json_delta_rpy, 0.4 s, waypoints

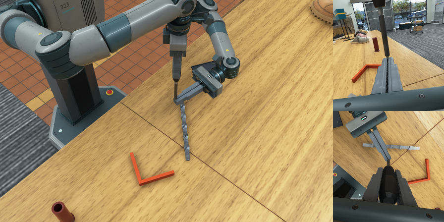R 621 1 309, 0 -1 -100, 62 -78 1, 28. L 625 11 150, -25 -96 -11, -97 25 1, 2. Base. Camera 1058 -569 1020, -39 47 -79, 76 65 0

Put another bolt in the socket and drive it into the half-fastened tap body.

{"right": {"position": {"x": 1.3, "y": 0.8, "z": -0.5}, "rotation": {"roll": 0.4, "pitch": -0.2, "yaw": 6.0}, "grip": 0.15}, "left": {"position": {"x": -0.1, "y": -0.3, "z": 1.8}, "rotation": {"roll": -0.3, "pitch": 0.1, "yaw": 0.0}, "grip": 0.00}}
